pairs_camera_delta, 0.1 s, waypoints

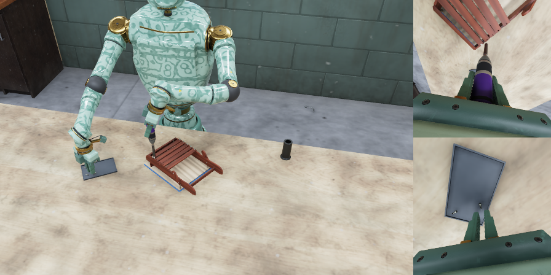R -501 141 1655, 1 76 65, 78 40 -48, 10. L -237 -26 1560, -34 69 64, -14 64 -76, 32. Base. Camera 1214, 0 -76 -65

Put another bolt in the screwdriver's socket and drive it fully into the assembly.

R: position x=+0 y=+0 z=+0 | L: position x=+0 y=-1 z=-1 grip=-31 | base forward=+0 left=+0 turn_left=+0.0
